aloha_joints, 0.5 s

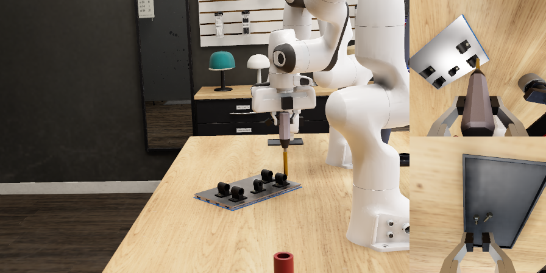R joints -48 16 -5 160 21 4 100, 251 -665 32, 0 1 -100, 11 -99 -1, 12. L joints 66 -3 -3 140 1 42 -14, 279 -66 221, 0 -1 -100, -97 -24 1, 33. Camera 285 1829 600, 13 -97 -22, -99 -12 -5
[1.153, -0.045, -0.058, 2.441, 0.009, 0.739, -0.240, 0.41, -0.844, 0.276, -0.086, 2.792, 0.359, 0.078, 1.743, 0.15]

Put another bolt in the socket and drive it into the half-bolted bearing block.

[1.148, -0.039, -0.061, 2.445, 0.010, 0.728, -0.248, 0.28, -0.880, 0.316, -0.046, 2.780, 0.380, 0.048, 1.725, 0.15]
